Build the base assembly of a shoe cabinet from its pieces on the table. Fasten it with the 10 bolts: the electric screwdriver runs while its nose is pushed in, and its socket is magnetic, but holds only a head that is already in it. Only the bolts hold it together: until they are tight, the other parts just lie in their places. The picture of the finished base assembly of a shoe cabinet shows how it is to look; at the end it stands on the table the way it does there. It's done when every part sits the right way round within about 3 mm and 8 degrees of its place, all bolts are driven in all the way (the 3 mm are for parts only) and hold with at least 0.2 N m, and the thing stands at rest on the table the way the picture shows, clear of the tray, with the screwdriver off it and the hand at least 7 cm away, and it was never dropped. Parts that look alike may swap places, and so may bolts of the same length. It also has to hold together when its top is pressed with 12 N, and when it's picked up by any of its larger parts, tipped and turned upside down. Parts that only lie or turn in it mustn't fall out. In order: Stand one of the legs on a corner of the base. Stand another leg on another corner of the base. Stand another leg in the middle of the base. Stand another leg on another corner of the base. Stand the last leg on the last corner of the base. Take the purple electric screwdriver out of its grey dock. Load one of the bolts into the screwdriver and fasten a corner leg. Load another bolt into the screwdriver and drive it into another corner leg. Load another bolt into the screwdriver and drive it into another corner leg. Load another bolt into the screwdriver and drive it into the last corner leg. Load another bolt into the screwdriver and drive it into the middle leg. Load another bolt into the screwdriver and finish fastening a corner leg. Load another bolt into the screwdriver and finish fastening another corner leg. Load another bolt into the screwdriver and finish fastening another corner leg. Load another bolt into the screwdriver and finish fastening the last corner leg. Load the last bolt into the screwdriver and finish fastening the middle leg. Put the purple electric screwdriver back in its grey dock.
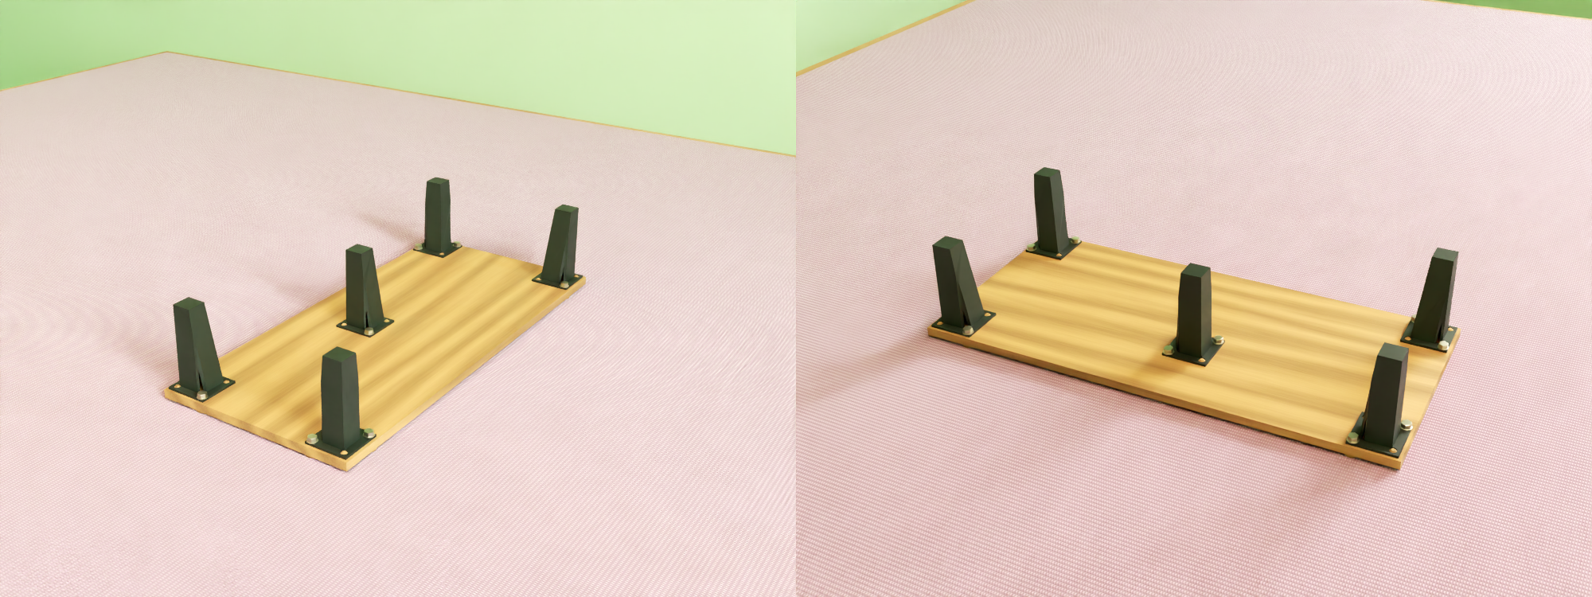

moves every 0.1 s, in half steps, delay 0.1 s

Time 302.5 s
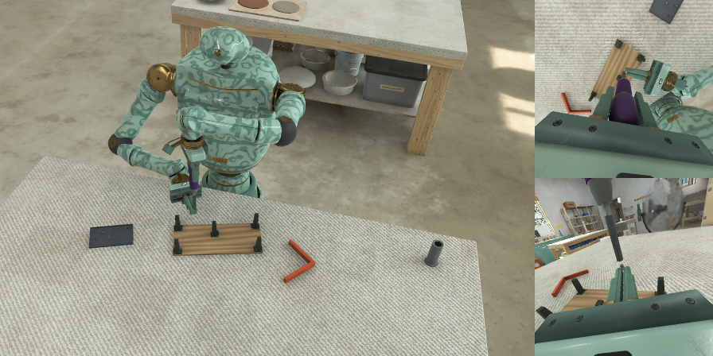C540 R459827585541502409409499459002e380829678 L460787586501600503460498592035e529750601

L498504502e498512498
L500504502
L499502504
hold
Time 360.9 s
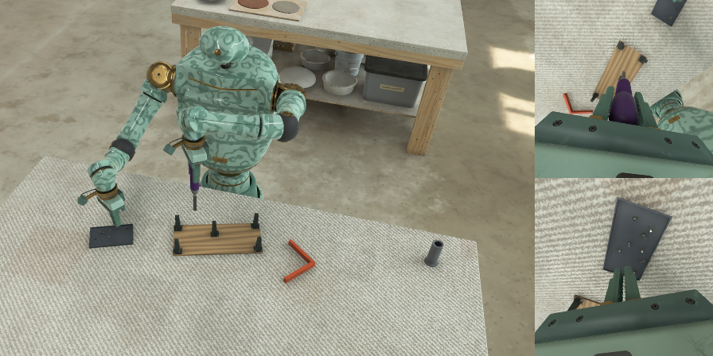C540 R390849585508599493443510581006e388819654 L461786583500600502460498592035e530746602

R480514493507530517500
R489506498504518511500
hold
hold
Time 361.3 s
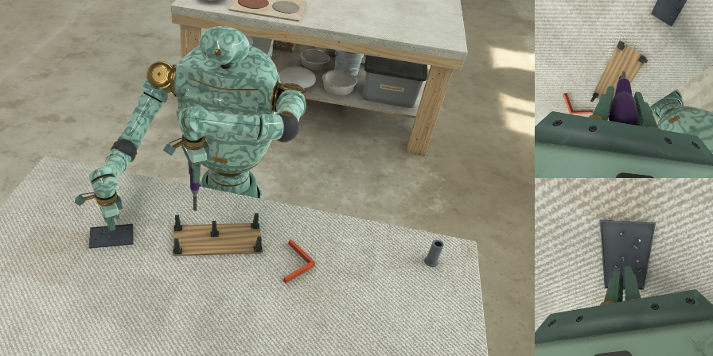C540 R387850584499600496455503589006e389818652 L461786583500600502460498592035e530746602

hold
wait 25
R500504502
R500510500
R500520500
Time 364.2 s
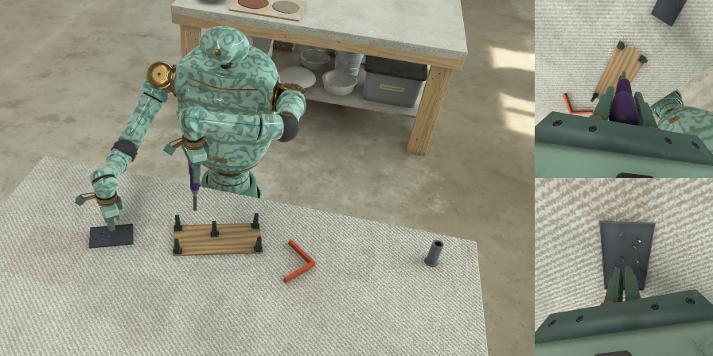C540 R387851584499600496455503589006e389819652 L461786583500600502460498592035e530746602

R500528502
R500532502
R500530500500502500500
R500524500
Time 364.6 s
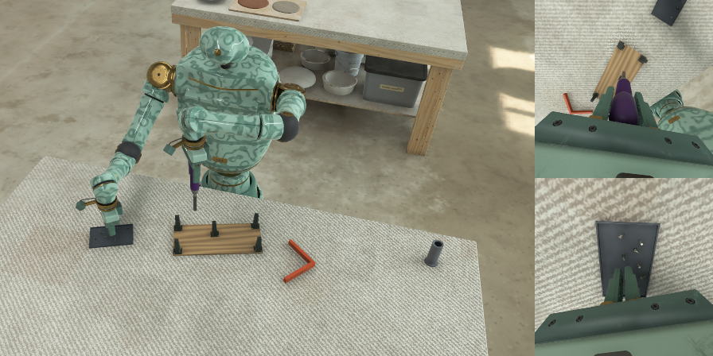C540 R387857584499600496455503589006e393821653 L461786583500600502460498592035e530746602

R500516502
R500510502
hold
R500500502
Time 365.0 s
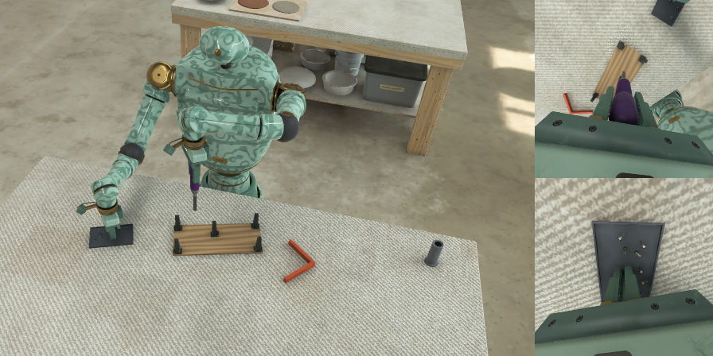C540 R387861584499600497456503590006e396823653 L461786583500600502460498592035e530746602

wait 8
R500498500
R500492500
R500480502
R500468502
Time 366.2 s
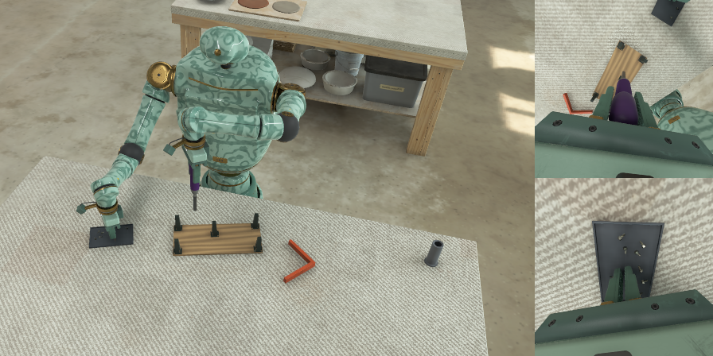C540 R387859584499600496456503590006e395822653 L461786583500600502460498592035e530746602

R500462502
R500464502
R500470502
R500478500
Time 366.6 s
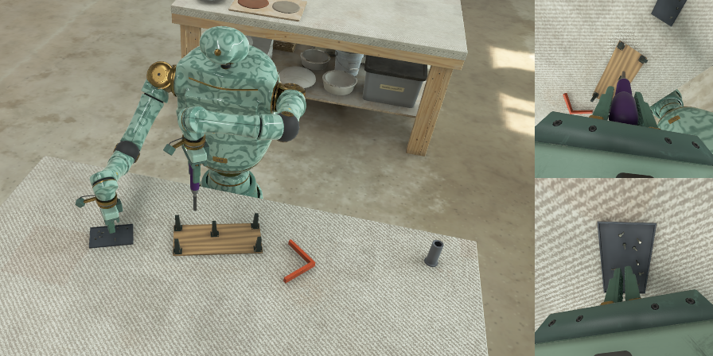C540 R387853584499600496456503590006e392820653 L461786583500600502460498592035e530746602

R500488500
R500496502
R500498502
hold
hold
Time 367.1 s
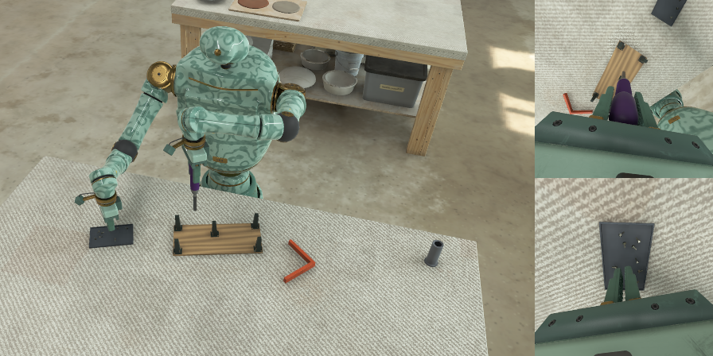C540 R387851584499600497456503590006e390819652 L461786583500600502460498592035e530746602

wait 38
R500498502500500500504
R501502504502496498500
R500504508505492493500
R499510514512486486500
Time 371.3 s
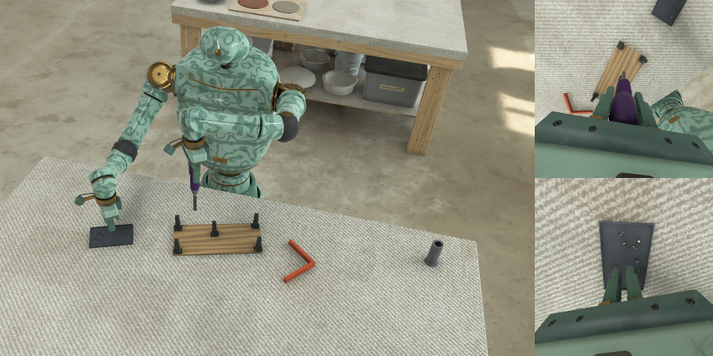C540 R387851585502600498453502588010e389818652 L461786583500600502460498592035e530746602

R498516523516480477500
R497520527519476472500
R495520529519476470500
R494518523514480475500
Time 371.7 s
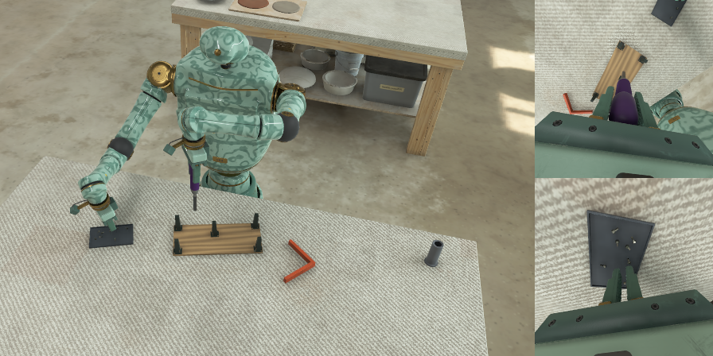C540 R386856590519597513440501580010e386815651 L461786583500600502460498592035e530746602

R497520517509486484500
R500516508504494491500
R501510504
R500506502
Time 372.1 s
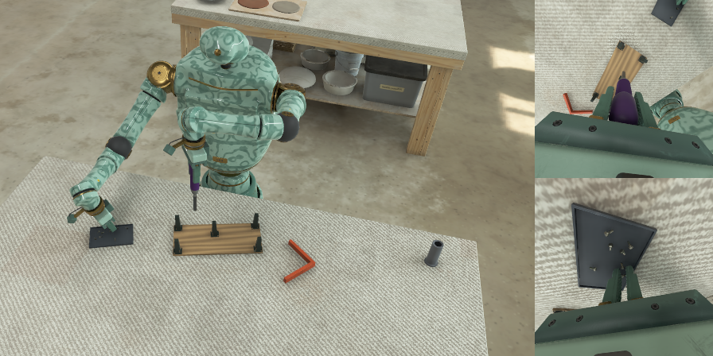C540 R386859592527594519435503576010e385814650 L461786583500600502460498592035e530746602

R500504500
R500502500
hold
hold
hold
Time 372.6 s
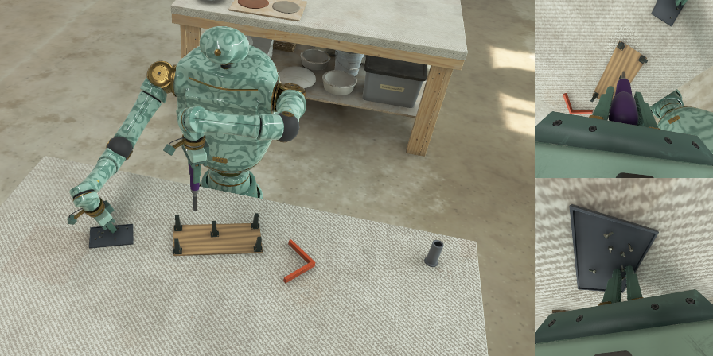C540 R386860592527595519435503576010e386814650 L461786583500600502460498592035e530746602

hold
R500498502500500500497
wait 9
R500494500
R502488500
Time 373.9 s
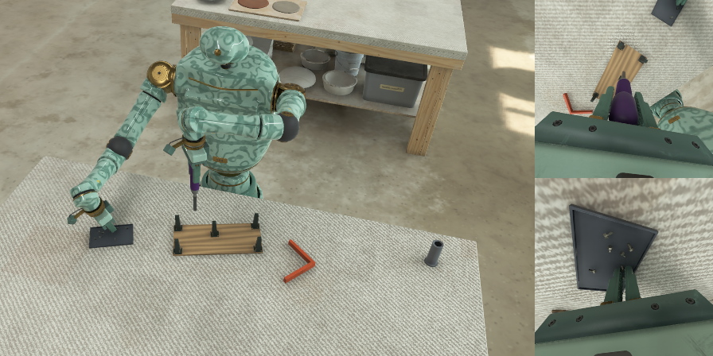C540 R386860592527595519435503576006e386814650 L461786583500600502460498592035e530746602

R504486497
R508488490
R510496488
R509506492
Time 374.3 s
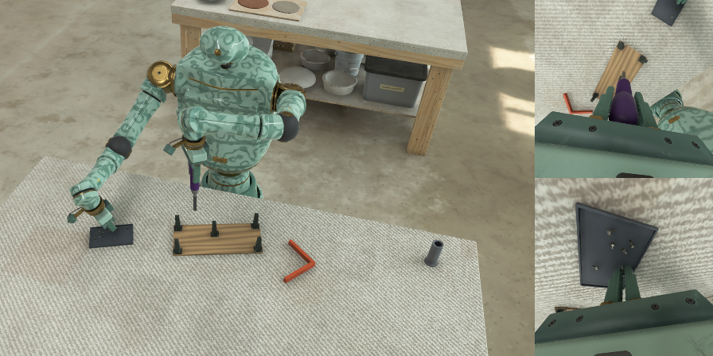C540 R387858590527595519435503576006e387812648 L461786583500600502460498592035e530746602

R504510497
R500508500
R498504500498500502504
hold
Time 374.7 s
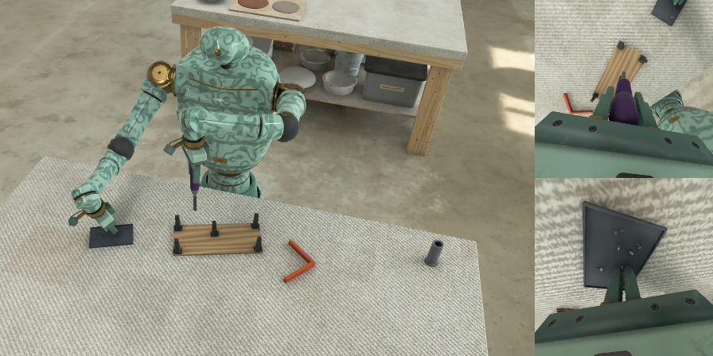C540 R388860590527595519435503576006e388813648 L461786583500600502460498592035e530746602

R502496502500500500500
R502490502
R500482502
R500472502
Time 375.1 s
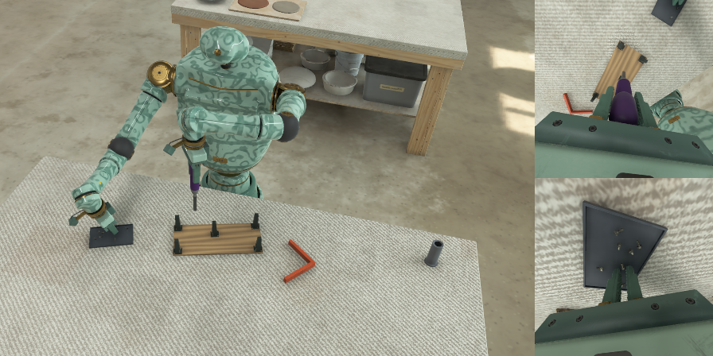C540 R388859590526595519435503576010e387812648 L461786583500600502460498592035e530746602

R500466502500500500497
R500466502500500500508
R500472502
R500480502
